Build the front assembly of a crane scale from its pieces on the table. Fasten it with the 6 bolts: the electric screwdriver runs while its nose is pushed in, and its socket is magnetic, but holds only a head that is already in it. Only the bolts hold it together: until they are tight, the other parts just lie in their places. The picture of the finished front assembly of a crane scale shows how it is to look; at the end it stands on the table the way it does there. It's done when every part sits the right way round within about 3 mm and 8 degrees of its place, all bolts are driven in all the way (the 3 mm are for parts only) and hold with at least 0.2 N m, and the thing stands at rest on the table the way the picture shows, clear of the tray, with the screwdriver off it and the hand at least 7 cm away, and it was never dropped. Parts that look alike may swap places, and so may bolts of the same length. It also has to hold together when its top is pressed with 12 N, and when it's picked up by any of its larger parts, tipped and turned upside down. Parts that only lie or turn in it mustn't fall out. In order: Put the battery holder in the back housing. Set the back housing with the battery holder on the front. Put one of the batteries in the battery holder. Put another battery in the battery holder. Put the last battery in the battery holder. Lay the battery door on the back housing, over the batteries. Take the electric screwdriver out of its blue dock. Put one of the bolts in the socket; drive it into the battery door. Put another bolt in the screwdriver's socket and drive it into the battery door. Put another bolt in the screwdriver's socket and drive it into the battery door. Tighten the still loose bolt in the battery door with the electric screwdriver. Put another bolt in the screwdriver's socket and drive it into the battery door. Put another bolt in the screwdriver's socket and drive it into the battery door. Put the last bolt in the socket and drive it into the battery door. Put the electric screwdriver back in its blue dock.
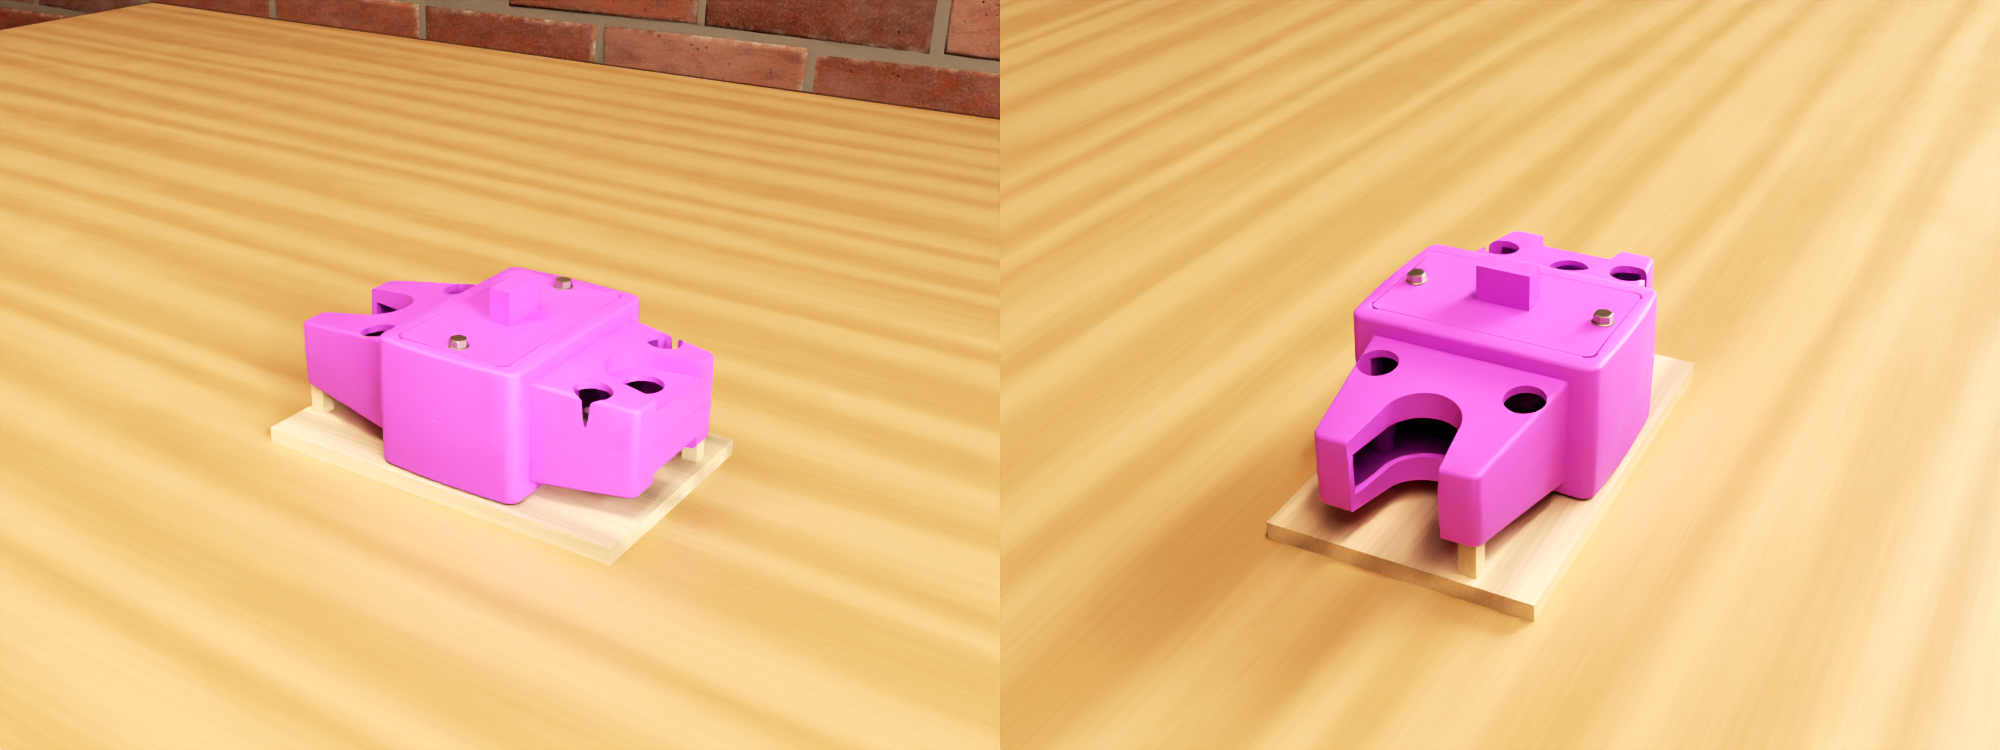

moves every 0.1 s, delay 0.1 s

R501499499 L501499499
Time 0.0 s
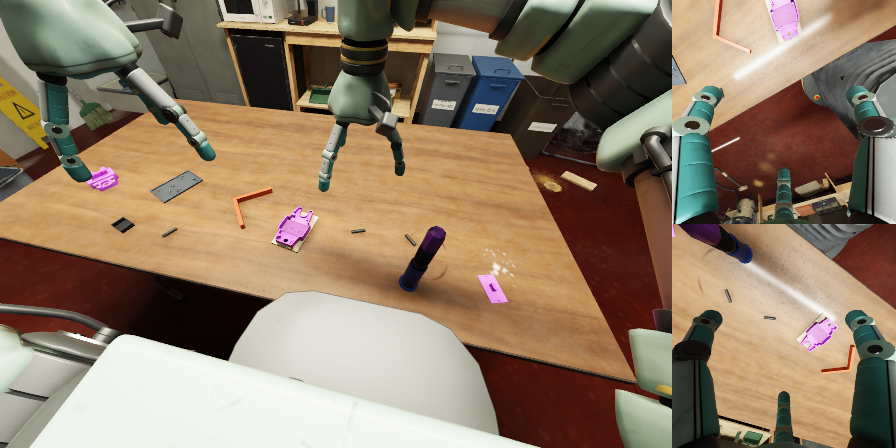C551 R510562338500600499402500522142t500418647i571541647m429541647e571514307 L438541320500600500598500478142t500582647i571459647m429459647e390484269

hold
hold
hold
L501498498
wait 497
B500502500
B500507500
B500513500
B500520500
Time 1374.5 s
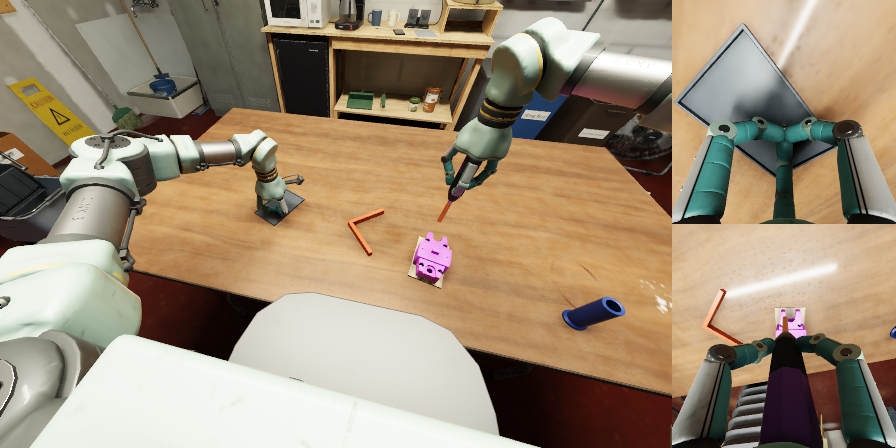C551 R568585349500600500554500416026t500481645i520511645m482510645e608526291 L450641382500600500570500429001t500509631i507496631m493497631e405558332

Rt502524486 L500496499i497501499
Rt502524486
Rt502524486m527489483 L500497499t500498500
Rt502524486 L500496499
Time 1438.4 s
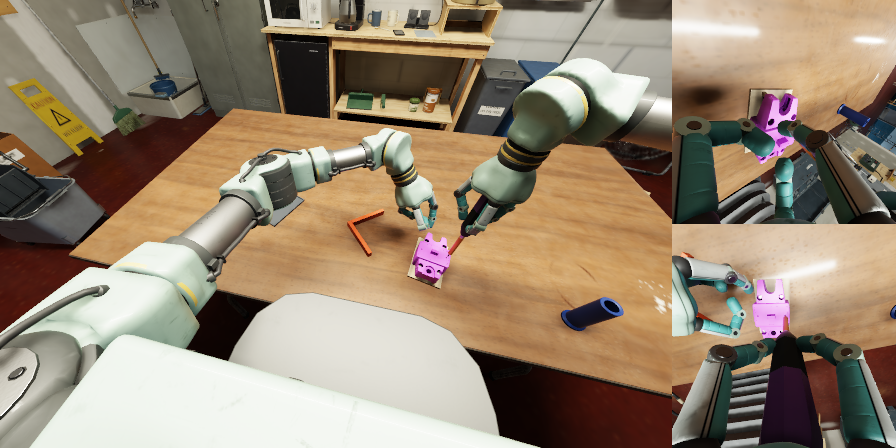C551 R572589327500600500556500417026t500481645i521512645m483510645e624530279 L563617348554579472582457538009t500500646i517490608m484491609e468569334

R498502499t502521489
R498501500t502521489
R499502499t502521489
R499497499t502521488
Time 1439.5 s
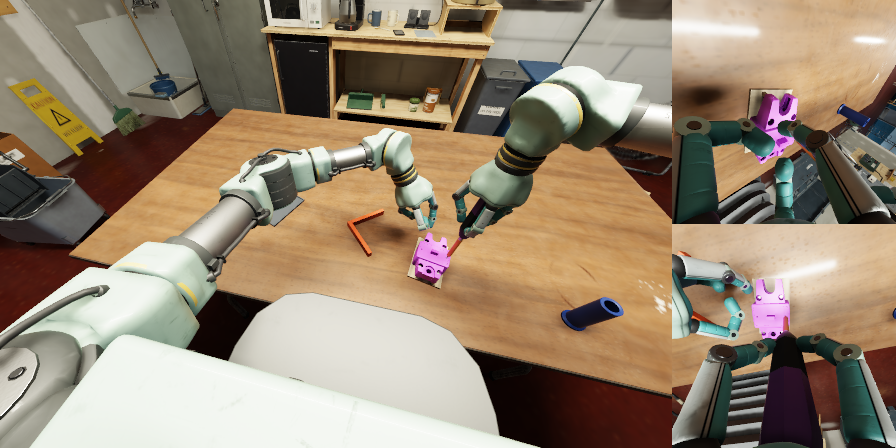C551 R572591327500600500556500417026t500481645i521512645m483510645e624530279 L563617348554579472582457538009t500500646i517490608m484491609e468569334

Rt502521489
Rt502521489
Rt502521489
Rt502521489
Rt502521489
Rt502521489
Rt502521489
Rt502521489
Rt502521489
Rt502521489
Rt502521489
Rt502521489
Rt502521489
Rt502521489
Rt502521489
Rt502521489
Rt502521489
Rt502521489
Rt502521489
Rt502521489
Rt502521489
Rt502521489
Rt502521488
Rt502521488
Rt502521489
Rt502521489
Rt502521489
Rt502521489
Rt502521489
Rt502521489
Rt502521489
Rt502521489
Rt502521489
Rt502521488
Rt502521488
Rt502521489
Rt502521489
Rt502521489
Rt502521489
Rt502521489
Rt502521489
Rt502521489
Rt502521489
Rt502521489
Rt502521488
R498498500t502521488
Rt502521489
Rt502521489
R499498500t502521489
Rt502521489
R498499500t502521489
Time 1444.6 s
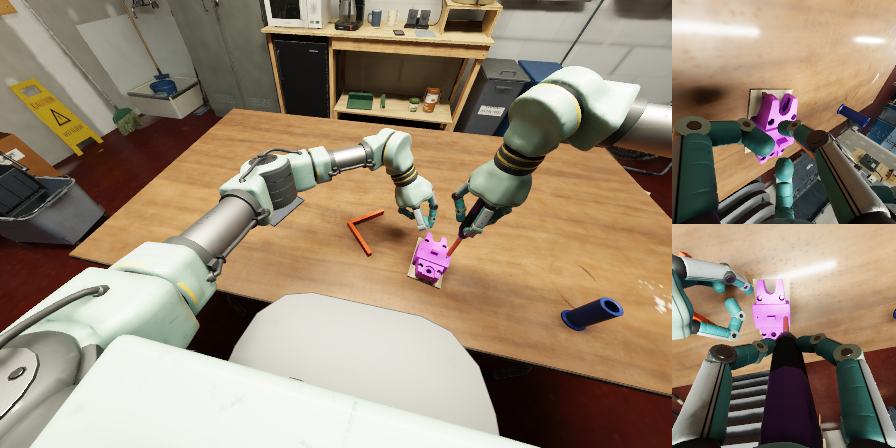C551 R572591327500600500556500417026t500481645i521512645m483510645e624531280 L563617348554579472582457538009t500500646i517490608m484491609e468569334

Rt502521489
Rt502521489
R499497499t502521488
R499497498t502521488
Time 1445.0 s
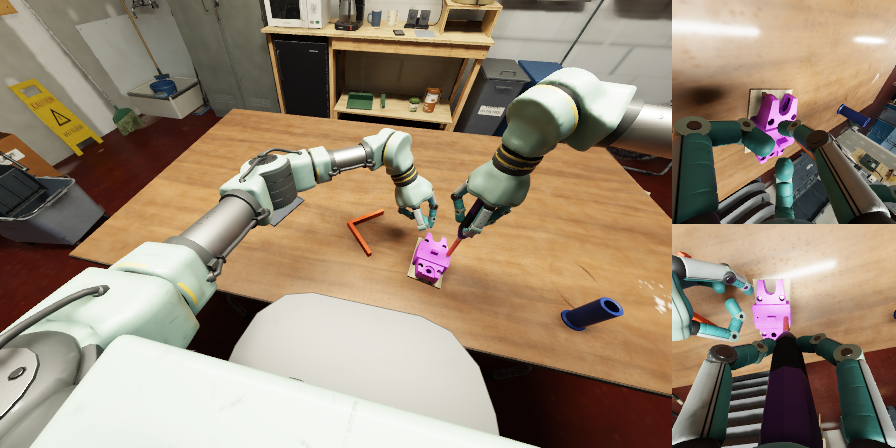C551 R572592328500600499556500417026t500481645i521512645m483510645e624531280 L563617348554579472582457538009t500500646i517490608m484491609e468569334

Rt502521489
Rt502521489
Rt502521489
Rt502521489
Rt502521489
Rt502521489
Rt502521489
Rt502521489
Rt502521489
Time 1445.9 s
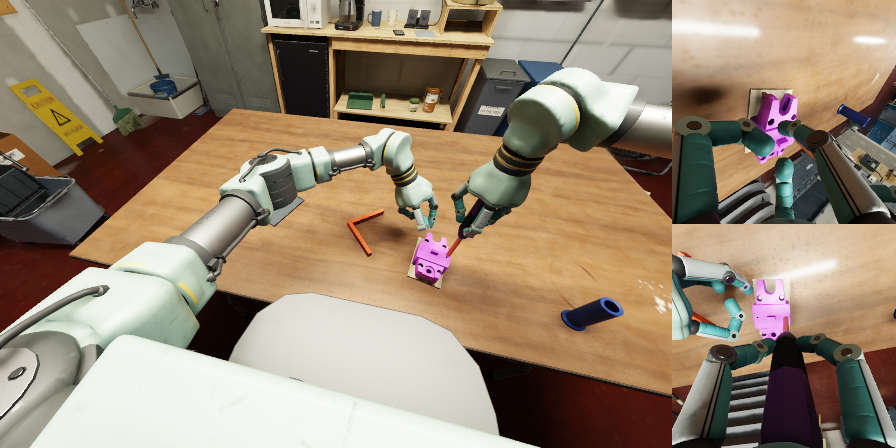C551 R572592327500600500556500417026t500481645i521512645m483510645e624531280 L563617348554579472582457538009t500500646i517490608m484491609e468569334

Rt502521489
Rt502521489
Rt502521489
Rt502521489
Rt502521489
Rt502521489
Rt502521489
Rt502521489
Rt502521489
Rt502521489
Rt502521489
Rt502521489
Rt502521489
Rt502521489
Rt502521489
Rt502521489
Rt502521489
Rt502521489
Rt502521489
Rt502521489
Rt502521489
Rt502521489
Rt502521489m529490481
Rt502521489
Rt502521489
Rt502521488
Rt502521488
Rt502521488
Rt502521489
Rt502521489
Rt502521489
Rt502521488
Rt502521488
Rt502521489
Rt502521489
Rt502521489
Rt502521489
Rt502521489
Rt502521488
Rt502521489
Rt502521489
Rt502521489
Rt502521489
Rt502521489
Rt502521489
Rt502521489
Rt502521489
Rt502521489
Rt502521489
Rt502521489
Rt502521489
Rt502521489
Rt502521489
Rt502521489
Rt502521489
Rt502521489
Rt502521489
Rt502521489
Rt502521489
Rt502521489
Rt502521489
Rt502521489
Rt502521489
Rt502521489
Rt502521489
Rt502521489
Rt502521489
Rt502521489
Rt502521489
Rt502521489
Rt502521489
Rt502521489
Rt502521489
Rt502521489
R499498499t502521489
R499499499t502521489
R499501499t502521489
R499501499t502521489
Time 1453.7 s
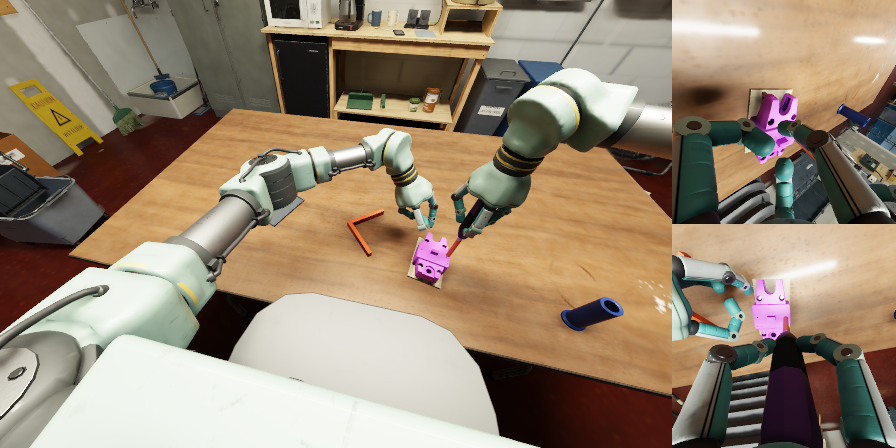C551 R572592327500600500556500417026t500481645i521512645m483510645e624531280 L563617348554579472582457538009t500500646i517490608m484491609e468569334

R499502499t502521489
R499502499t502521489
R499502499t502521489
R499496499t502521489
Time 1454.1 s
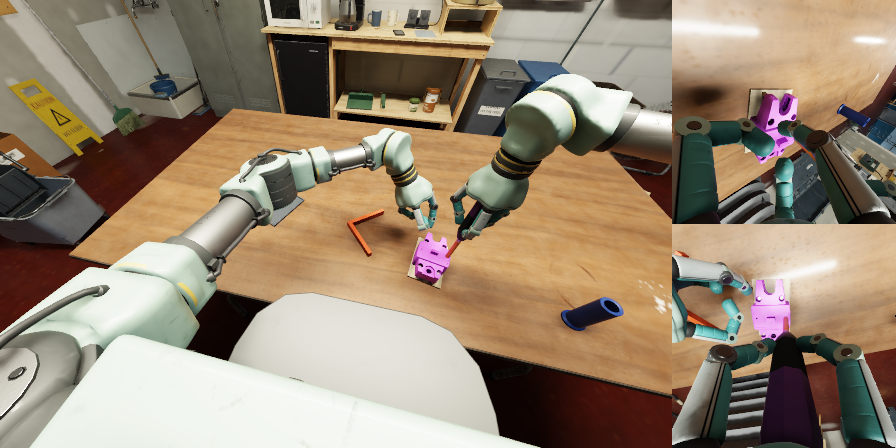C551 R572593327500600500556500417026t500481645i521512645m483510645e624532280 L563617348554579472582457538009t500500646i517490608m484491609e468569334

Rt502521488
Rt502521488
Rt502521489
Rt502521488i466480474
Rt502521489
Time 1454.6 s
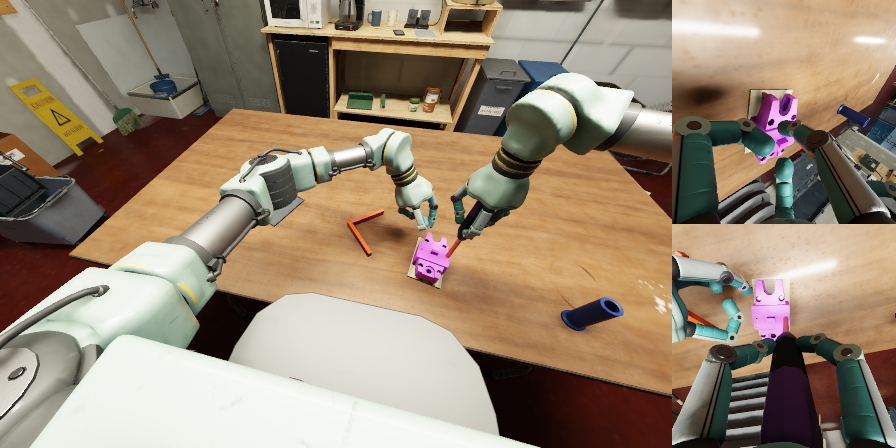C551 R572593327500600500556500417026t500481645i521512645m483510645e624532280 L563617348554579472582457538009t500500646i517490608m484491609e468569334

Rt502521488i467481475
Rt502521488
Rt502521488
Rt502521489
Rt502521489
Rt502521489
Rt502521489
Rt502521489
Rt502521489
Rt502521489
Rt502521489
Rt502521488
Rt502521488
Rt502521489
Rt502521489
Rt502521489
Rt502521489
Rt502521489
Rt502521489
Rt502521488
Rt502521488
Rt502521489
Rt502521489
Rt502521489
Rt502521488
Rt502521488
Rt502521489
Rt502521489
Rt502521489
Rt502521489
Rt502521488
Rt502521488
Rt502521488
Rt502521489
Rt502521489i466481475
Rt502521489
Rt502521489
Rt502521488
Rt502521488
Rt502521489
Rt502521489
Rt502521489
Rt502521488
Rt502521488
Rt502521489
Rt502521489
Rt502521489
Rt502521488
Rt502521488
Rt502521489
Rt502521489
Rt502521489
Rt502521488
Rt502521488
Rt502521489i467480475
Rt502521489
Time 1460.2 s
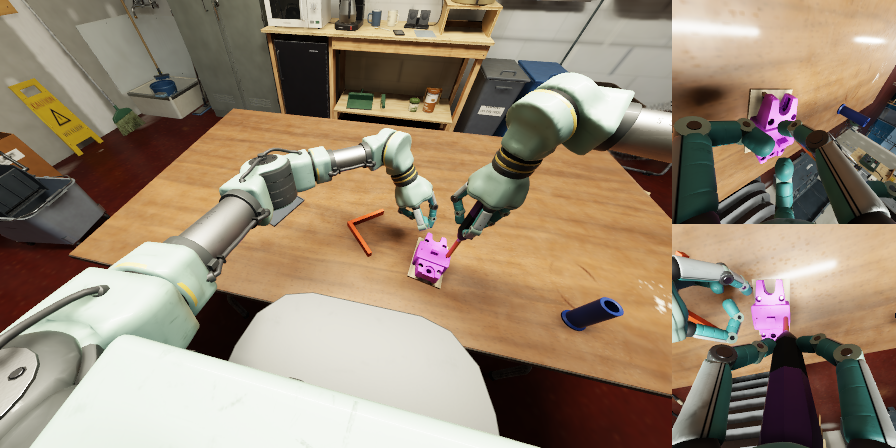C551 R572593327500600500556500417026t500481645i520512645m483510645e624532280 L563617348554579472582457538009t500500646i517490608m484491609e468569334

Rt502521489
Rt502521488
Rt502521488
Rt502521488
Rt502521489
Rt502521489
Rt502521489
Rt502521488
Rt502521488
Rt502521488
Rt502518491i470483479m526492484
Rt502512495i477486486m521496490
Rt501508497i482489490m516498493
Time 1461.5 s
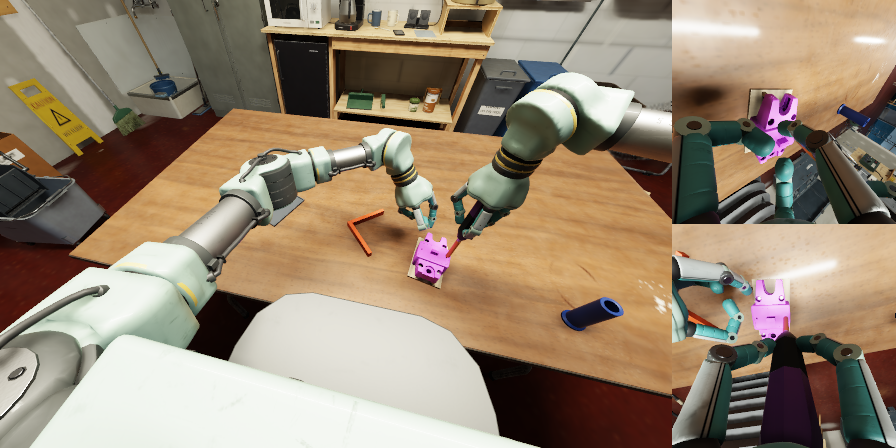C551 R572593327500600500556500417026t500481645i521512645m483510645e624532280 L563617348554579472582457538009t500500646i517490608m484491609e468569334

Rt501506497i486491492m511499495
Rt501504498i488494495m508499497
Rt501503498i490495496m506499497
Rt501503499i491496497m505499498
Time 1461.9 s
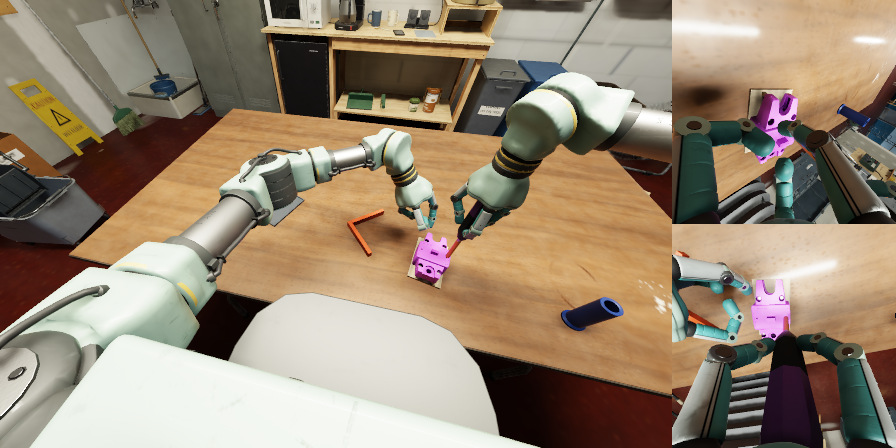C551 R572593327500600500556500417028t500480646i522512645m483511645e624532280 L563617348554579472582457538009t500500646i517490608m484491609e468569334

Rt501502499i492497497m504499498
Ri493497497m503499498
Ri493497498m503500499
Rt500502499i494497498
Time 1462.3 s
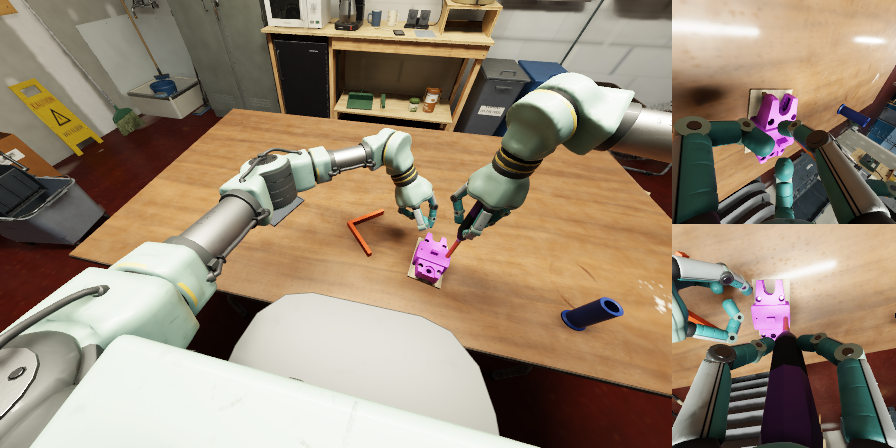C551 R572593327500600500556500417029t500479646i522512646m482511645e624532280 L563617348554579472582457538009t500500646i517490608m484491609e468569334

R499498499t500503498i491495496m505499498
R499502499t500504498i490494495m507498497
R499506499
R499510499
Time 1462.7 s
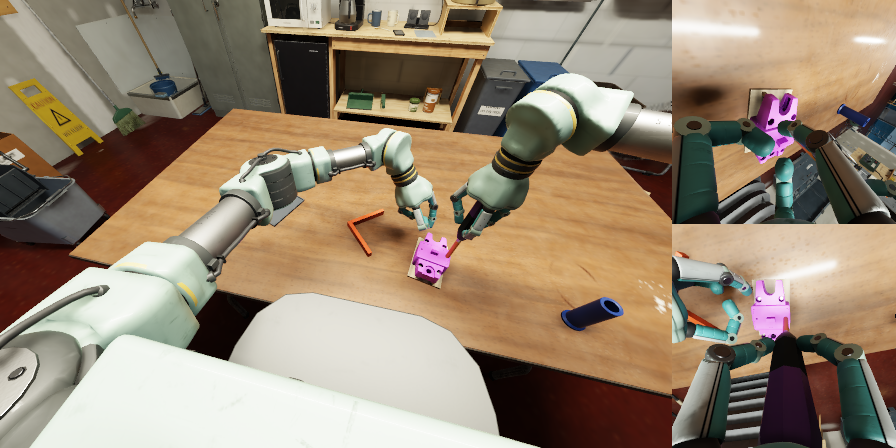C551 R572593328500600500556500417028t500480645i521512645m482511645e624532280 L563617348554579472582457538009t500500646i517490608m484491609e468569334

R499512499i491495497
R500513499
R500514499
R501516499t500505499i493496498m506496498
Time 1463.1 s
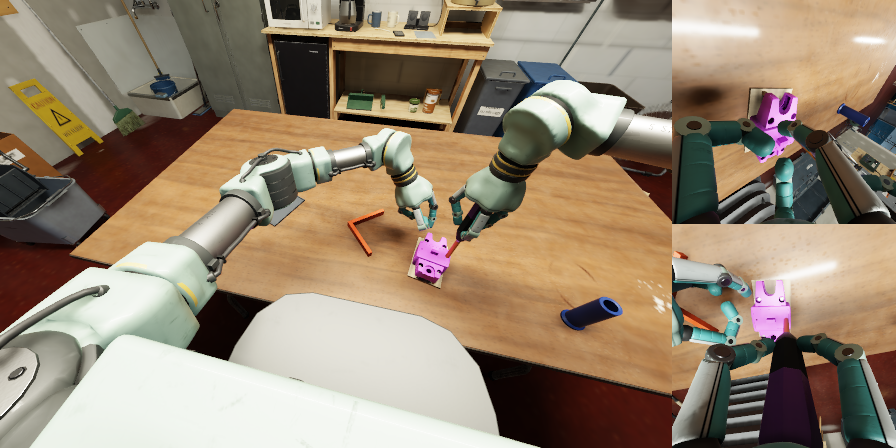C551 R570597328500600501554500416028t500480645i521512645m482511645e622535280 L562619349554579471583457536009t500500646i517490608m484491609e466571337

R501517499
R502517499
R502518498
Rt500504498
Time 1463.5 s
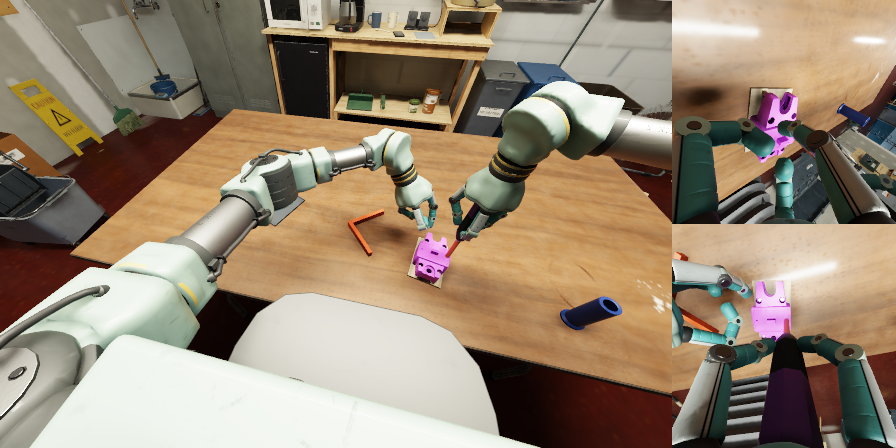C551 R571598326500600501554501416028t500481645i521513645m482511645e622537278 L562621346554579471583457536009t500500646i517490608m484491609e467573334

R503518498
hold
hold
hold
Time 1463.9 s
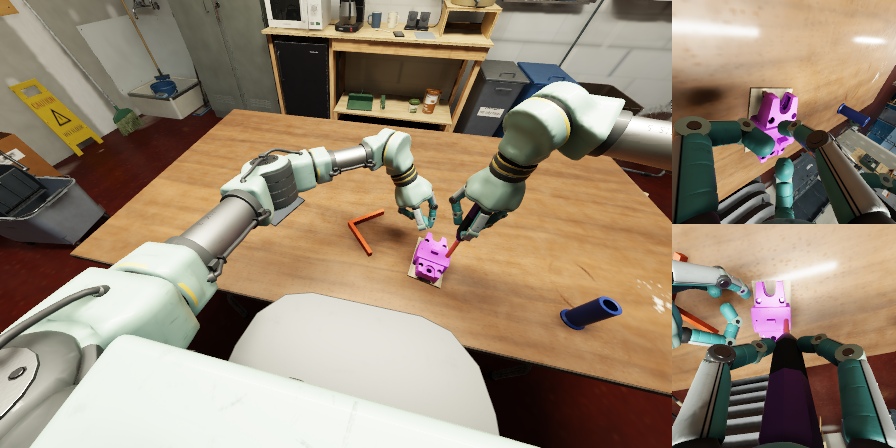C551 R571599327500600501554501416028t500481645i521513645m481511645e623537278 L562621346554579471583457536009t500500646i517490608m484491609e467573334

hold
hold
hold
hold
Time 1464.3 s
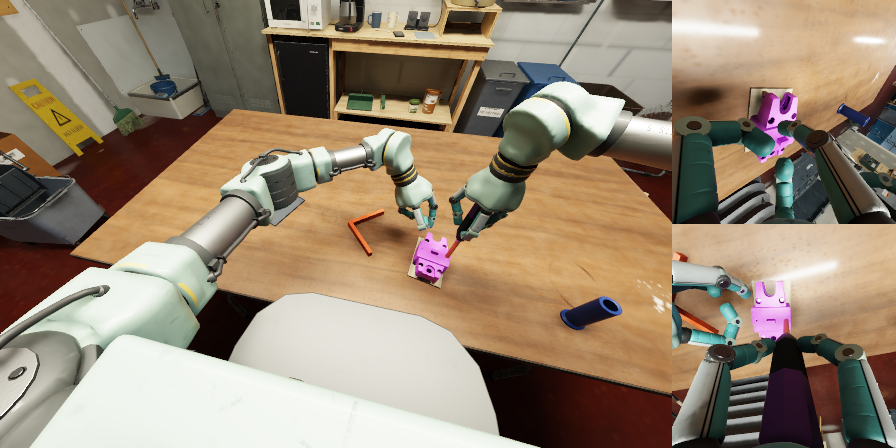C551 R571599327499600500554501416028t500481645i521513645m481511645e623537278 L562621346554579471583457536009t500500646i517490608m484491609e467573334

hold
R501517497t500509497i487492495m513493495
R501518497t500516493i479487489m521488489
Rt500518491i476486487m523487487
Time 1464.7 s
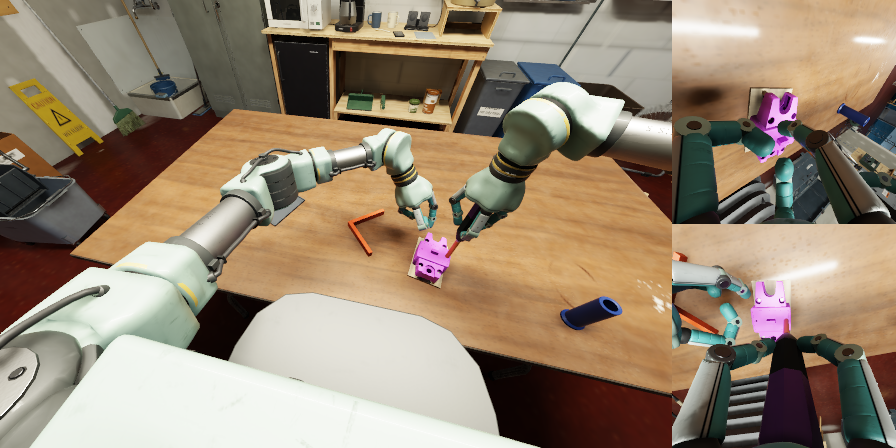C551 R571599326499600500554501416027t500481645i521513645m482511645e623537278 L562621346554579471583457536009t500500646i517490608m484491609e467573334

R502518498
R502519498
hold
hold
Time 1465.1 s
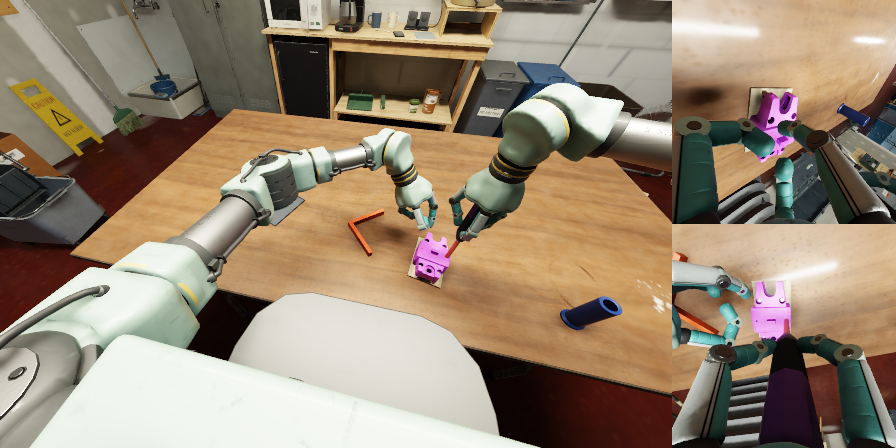C551 R571599327499600501554501416026t500482645i520513645m482510644e623537278 L562620346554579471583457536009t500500646i517490608m484491609e467573334

hold
hold
hold
R502519497
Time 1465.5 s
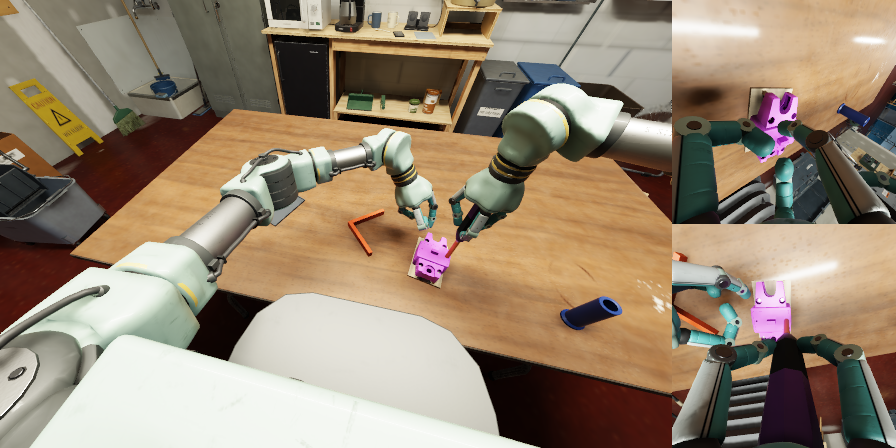C551 R571599327499600501554501416026t500482645i520513645m482510644e623537278 L562621346554579471583457536009t500500646i517490608m484491609e467573334

Rm523487487
hold
R502519498
hold
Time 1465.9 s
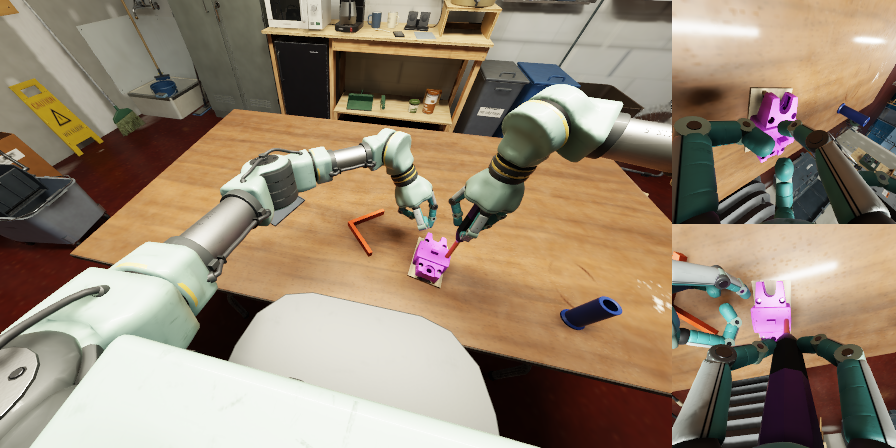C551 R571599327499600501554501416026t500482645i520513645m482510644e623537278 L562620346554579471583457536009t500500646i517490608m484491609e467573334

hold
hold
R502519497
hold
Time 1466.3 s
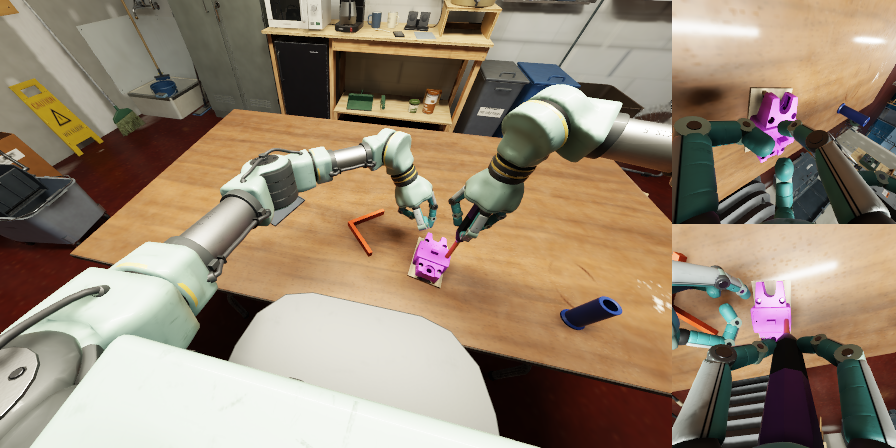C551 R571599327499600501554501416026t500482645i520513645m482510644e623537278 L562620346554579471583457536009t500500646i517490608m484491609e467573334

hold
R502519498
hold
hold
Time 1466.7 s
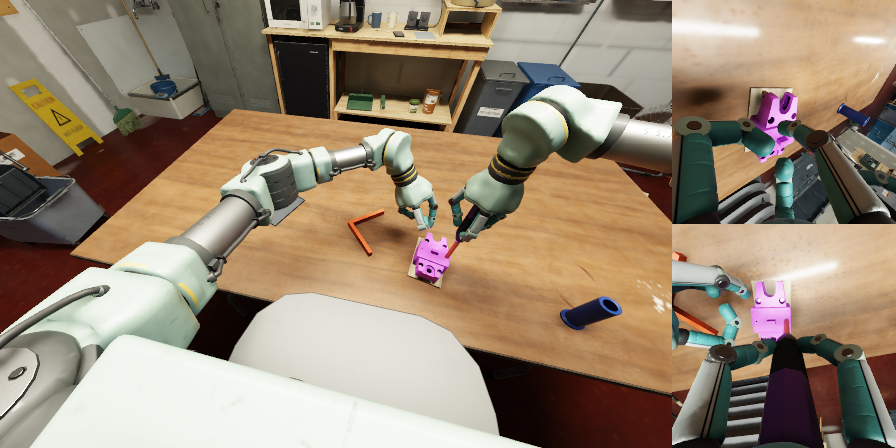C551 R571600327499600501554501416026t500482645i520513645m482510644e623537278 L562620346554579471583457536009t500500646i517490608m484491609e467573334

hold
R502519497
hold
hold
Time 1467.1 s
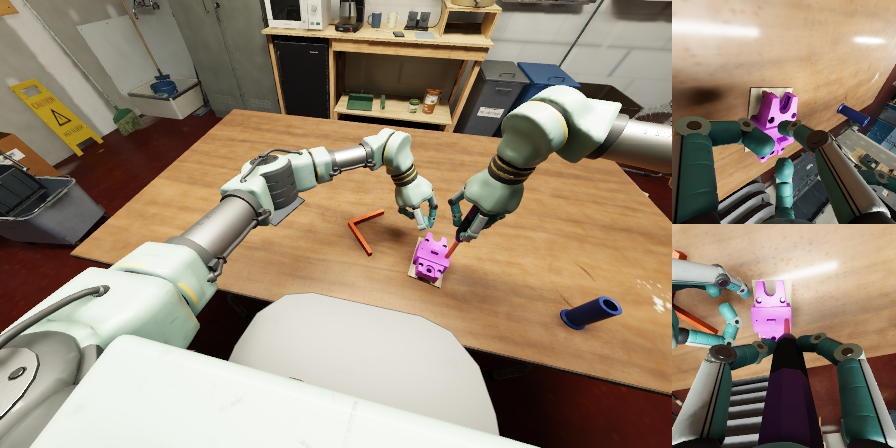C551 R571600327499600501555501416026t500482645i521513645m482510644e623538278 L562620346554579471583457536009t500500646i517490608m484491609e467573334

hold
hold
Re501517502
hold
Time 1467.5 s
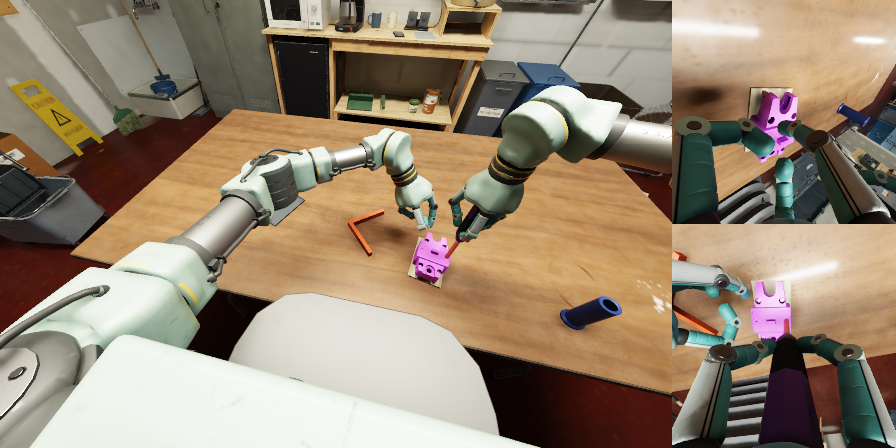C551 R571600327499600501554501416026t500482645i520513645m482510644e623538278 L562620346554579471583457536009t500500646i517490608m484491609e467573334

R502519498
hold
hold
hold
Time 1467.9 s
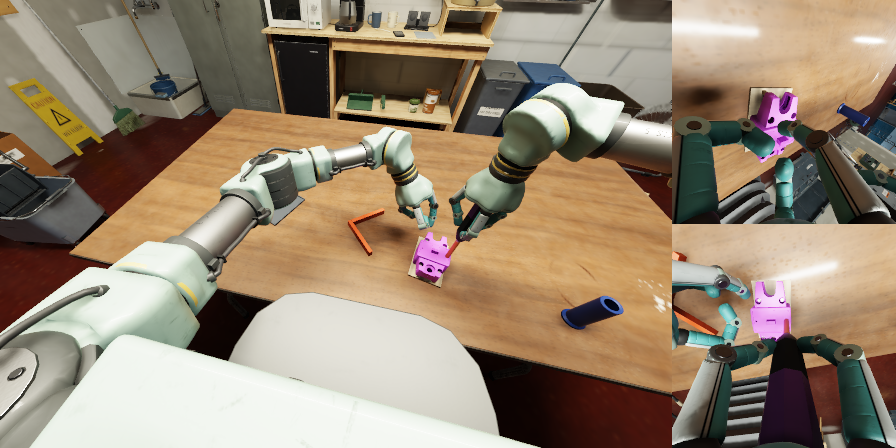C551 R571599327499600501554501416026t500482645i520513645m482510644e623538278 L562620346554579471583457536009t500500646i517490608m484491609e467572334

hold
hold
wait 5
Rt500516492i478486488m522488488
R502515498t500511495i484490492m516491492 L503501497
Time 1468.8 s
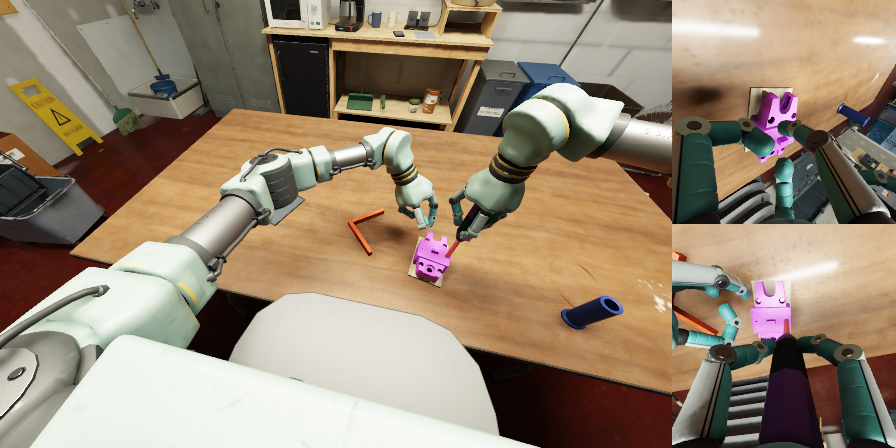C551 R571599327499600501554501416026t500482645i520513645m482510644e623538278 L562620346554579471583457536009t500500646i517490608m484491609e467572334

R502509498t500507497i489493496m511494496 L506503493
R502504498t500504499i493495498m507496498 L509505489
R501499498t500502499i495497499m505498499 L510505487
R500496498t500501499i497498499m503499499 L511505486
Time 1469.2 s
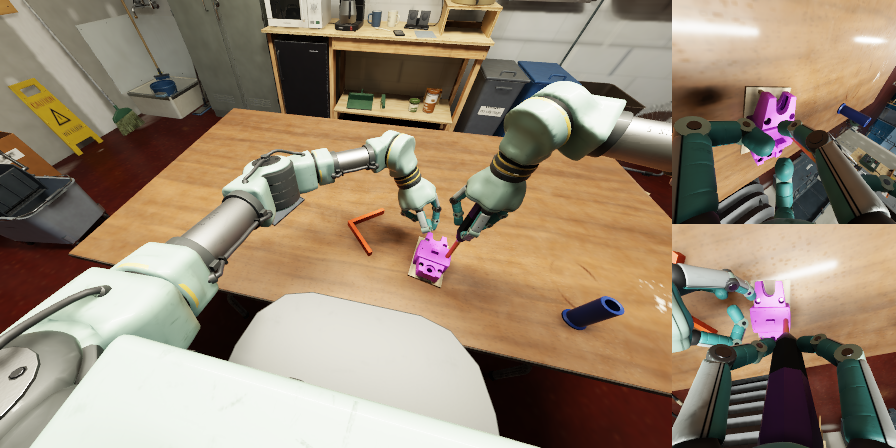C551 R571597329499600500554500416028t500480646i521513645m481510645e622536280 L564620346554579471583457536009t500500646i517490608m484491609e467572337

R500493498t500501499i498499499m502500499 L510504485
Rt500501500i499499500m501501500 L507505488
R499497498t500501500i499500500 L503506491
Rt500501500i500499500m501501500 L500507494
